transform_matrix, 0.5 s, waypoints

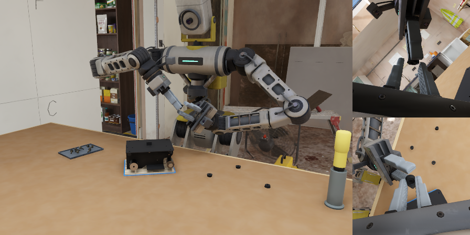R 387 96 216, -25 59 -77, 91 41 1, 16. L 377 116 204, 85 -29 44, 24 -53 -82, 28. Base. Camera 1280 602 418, -84 -48 -23, -50 87 0
right matrix: -0.319 0.914 -0.252 0.387 0.700 0.406 0.588 0.096 0.639 0.011 -0.769 0.216; gripper: 0.016
left matrix: -0.471 0.244 0.848 0.377 -0.799 -0.525 -0.293 0.116 0.374 -0.815 0.442 0.204; gripper: 0.028
base: 0.000 0.000 0.000

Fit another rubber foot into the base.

right matrix: -0.454 0.875 -0.170 0.423 0.744 0.477 0.469 0.064 0.491 0.086 -0.867 0.209; gripper: 0.011
left matrix: -0.386 0.152 0.910 0.381 -0.879 -0.360 -0.313 0.141 0.280 -0.920 0.273 0.182
